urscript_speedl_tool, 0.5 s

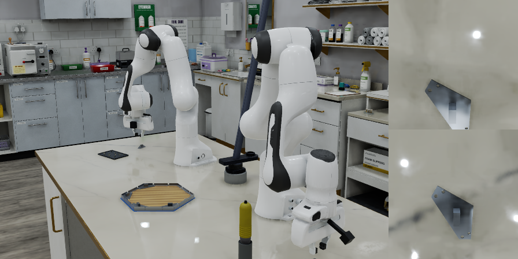R -327 630 2550, 0 100 -1, 81 0 -58, 30. L 350 650 1226, 0 100 0, -80 0 -60, 30. Camera 707, 0 23 97, 100 2 0

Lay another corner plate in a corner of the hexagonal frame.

speedl(in_tool([0.017, 0.003, 0.035, 0.00, 0.00, 0.00]), a=5) # right
rq_move(161) # right
speedl(in_tool([0.000, 0.000, 0.000, 0.00, 0.00, 0.00]), a=5) # left
rq_move(158) # left
